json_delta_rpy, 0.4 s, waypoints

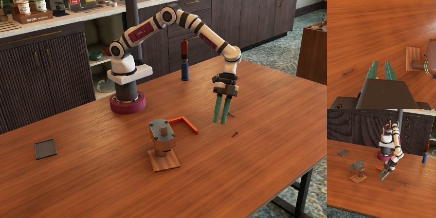R 508 91 106, 20 -46 -86, -42 -84 35, 20. Camera 1208 -676 737, -70 52 -49, 61 79 -5

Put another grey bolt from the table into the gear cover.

{"arm": {"position": {"x": 1.5, "y": 38.9, "z": -13.2}, "rotation": {"roll": 12.5, "pitch": -3.8, "yaw": -23.6}}}
